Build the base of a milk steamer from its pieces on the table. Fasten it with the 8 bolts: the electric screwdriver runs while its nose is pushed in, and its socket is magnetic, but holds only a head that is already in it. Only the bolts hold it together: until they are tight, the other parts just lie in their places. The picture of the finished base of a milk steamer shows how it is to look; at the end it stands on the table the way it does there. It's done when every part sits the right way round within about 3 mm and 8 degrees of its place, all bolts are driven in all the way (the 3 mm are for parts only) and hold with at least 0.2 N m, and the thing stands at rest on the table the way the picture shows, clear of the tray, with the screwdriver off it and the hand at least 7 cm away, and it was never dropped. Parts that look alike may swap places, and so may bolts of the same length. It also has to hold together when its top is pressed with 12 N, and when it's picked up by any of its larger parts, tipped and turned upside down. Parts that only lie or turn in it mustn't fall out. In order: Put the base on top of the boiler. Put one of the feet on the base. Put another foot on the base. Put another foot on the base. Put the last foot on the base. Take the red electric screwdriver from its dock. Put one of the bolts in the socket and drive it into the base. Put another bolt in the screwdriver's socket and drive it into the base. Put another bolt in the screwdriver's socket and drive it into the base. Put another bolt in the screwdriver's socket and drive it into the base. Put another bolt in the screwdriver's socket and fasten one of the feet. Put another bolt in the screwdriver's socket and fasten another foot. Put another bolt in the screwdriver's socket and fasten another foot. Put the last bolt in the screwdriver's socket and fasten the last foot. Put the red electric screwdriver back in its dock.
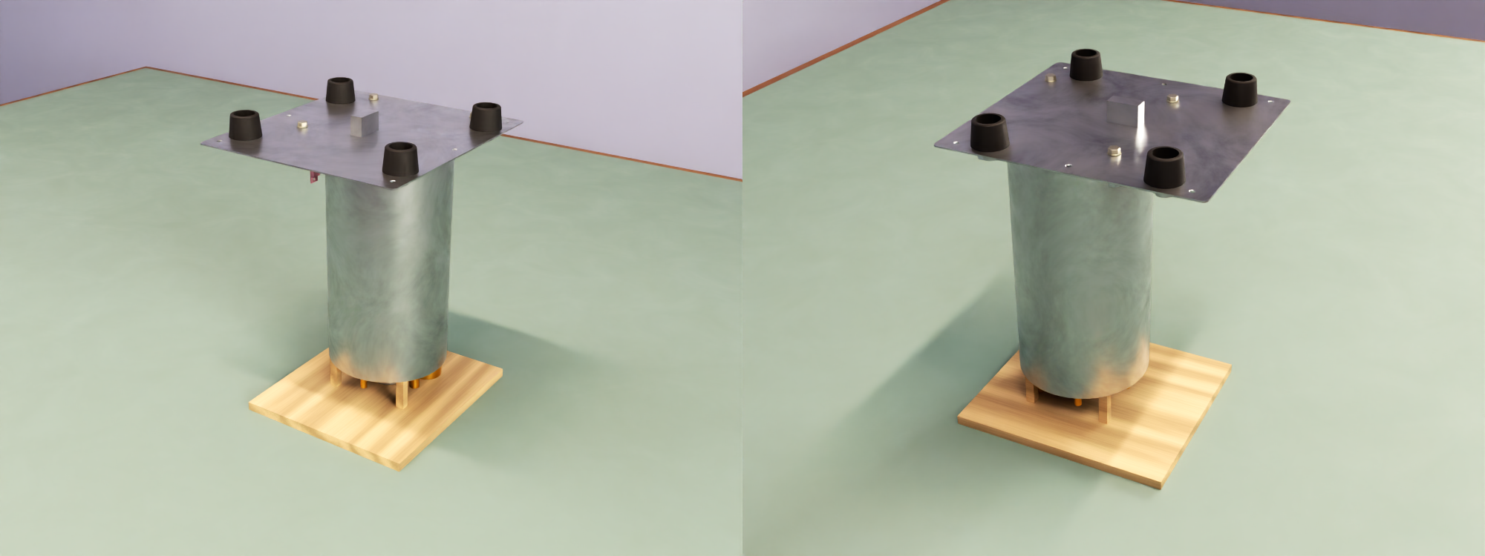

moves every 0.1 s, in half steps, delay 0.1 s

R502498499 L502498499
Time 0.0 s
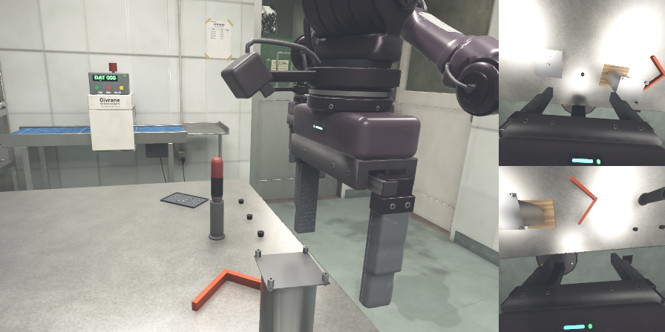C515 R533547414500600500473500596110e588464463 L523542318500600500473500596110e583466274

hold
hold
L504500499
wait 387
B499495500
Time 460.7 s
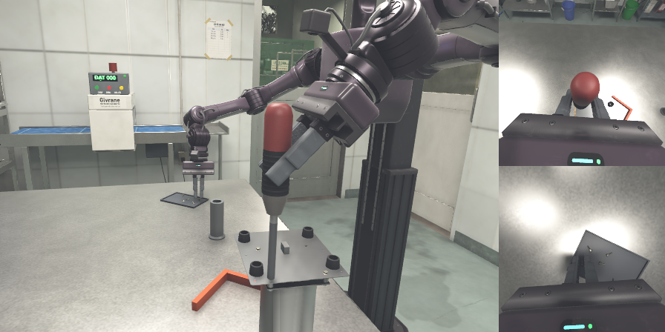C515 R460610540502597477400500492009e509527607 L510531349433573489483500599033e616483404

hold
hold
hold
hold
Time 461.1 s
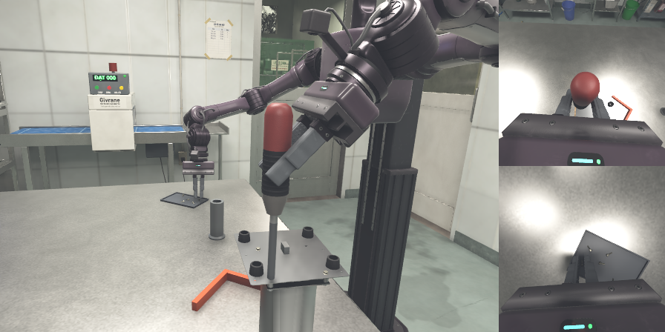C515 R460610540502597477400500492009e509527607 L510531349433573489483500599033e616483404

hold
hold
hold
hold
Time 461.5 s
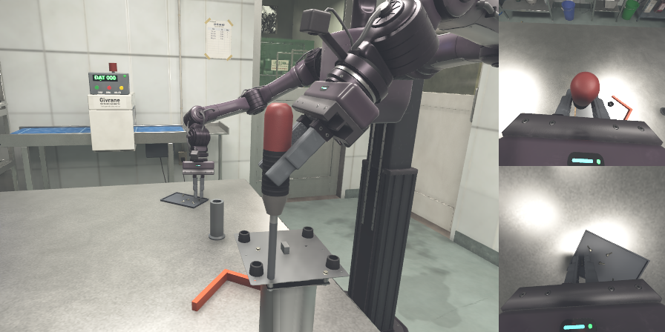C515 R460610540502597477400500492009e509527607 L510531349433573489483500599033e616483404

hold
hold
hold
hold
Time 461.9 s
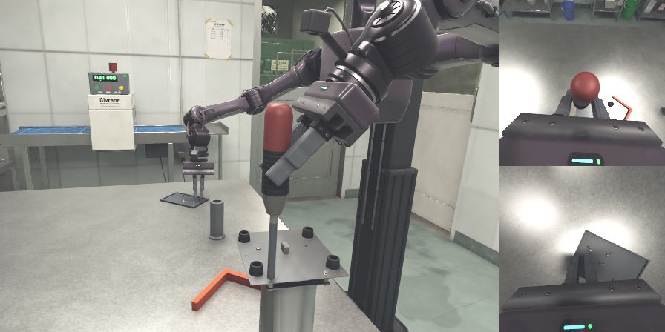C515 R460610540502597477400500492009e509527607 L510531349433573489483500599033e616483404

hold
hold
hold
hold
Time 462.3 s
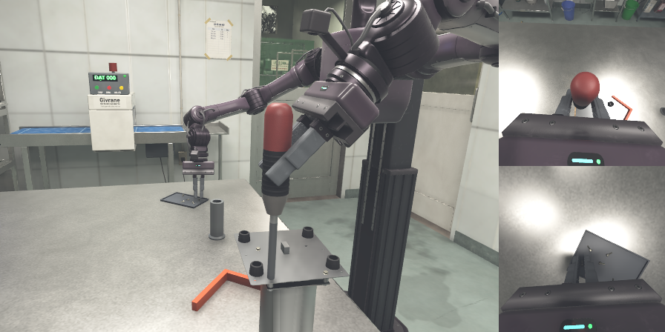C515 R460610540502597477400500492009e509527607 L510531349433573489483500599033e616483404

hold
hold
hold
hold
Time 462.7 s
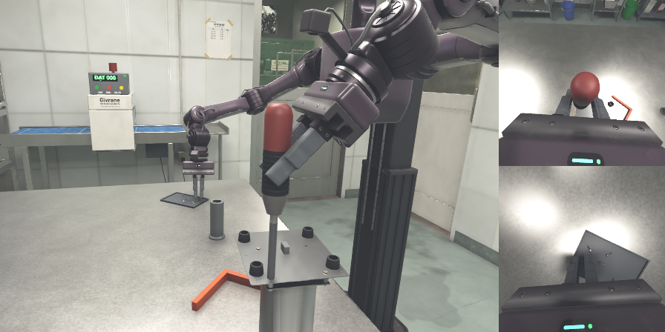C515 R460610540502597477400500492009e509527607 L510531349433573489483500599033e616483404

hold
hold
hold
hold
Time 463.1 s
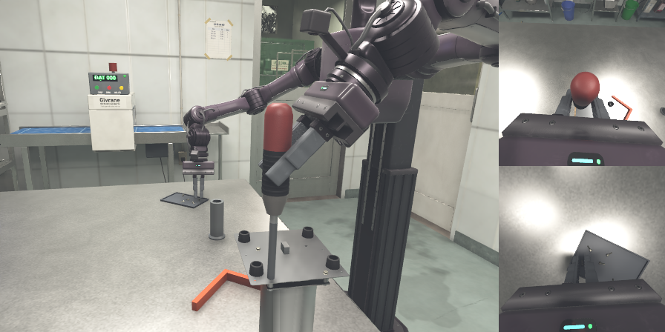C515 R460610540502597477400500492009e509527607 L510531349433573489483500599033e616483404

hold
hold
hold
hold
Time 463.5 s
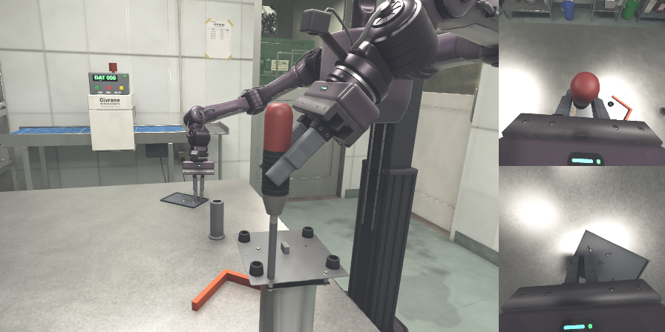C515 R460610540502597477400500492009e509527607 L510531349433573489483500599033e616483404

hold
hold
hold
hold
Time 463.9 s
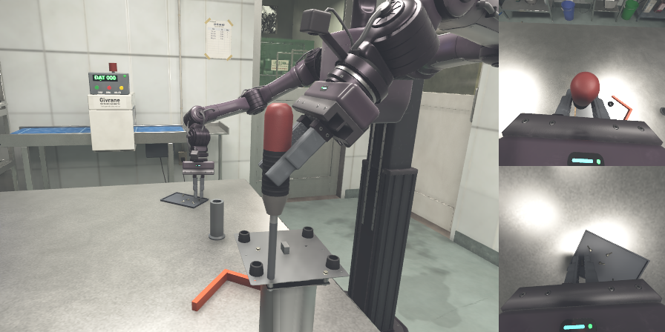C515 R460610540502597477400500492009e509527607 L510531349433573489483500599033e616483404

hold
hold
hold
hold
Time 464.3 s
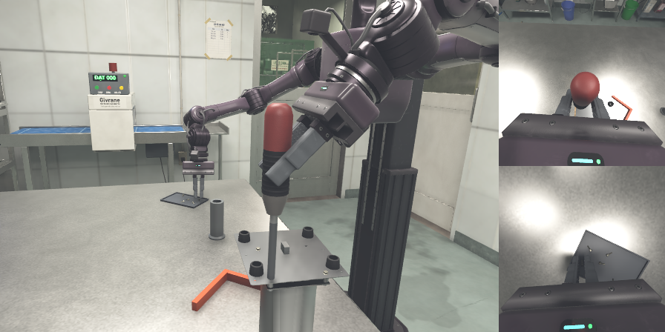C515 R460610540502597477400500492009e509527607 L510531349433573489483500599033e616483404

hold
hold
hold
hold
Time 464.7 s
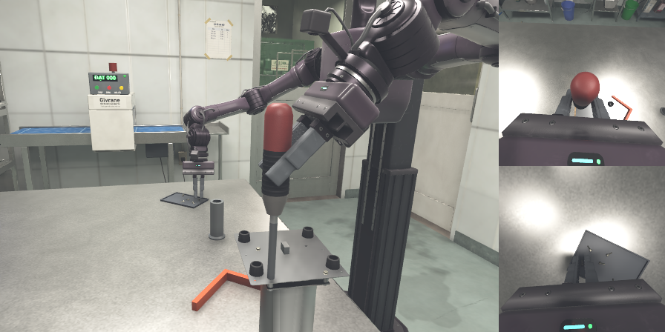C515 R460610540502597477400500492009e509527607 L510531349433573489483500599033e616483404

hold
R502502500 L505502505
R502508500 L505500505
R501510502 L505498505
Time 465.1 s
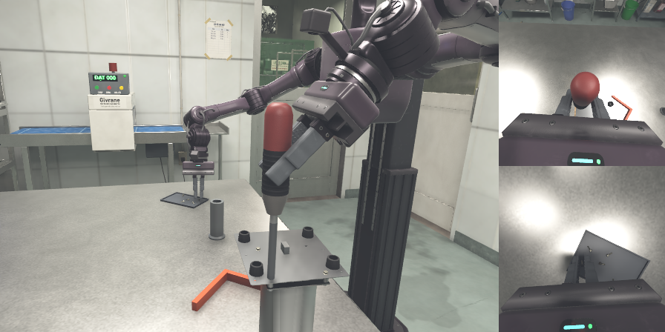C515 R460610540502597477400500492009e509527607 L510531349433573489483500599033e616483404

R501510502 L505496505
R501508502 L505492505
R501506502 L505488505
R501504502 L505484505
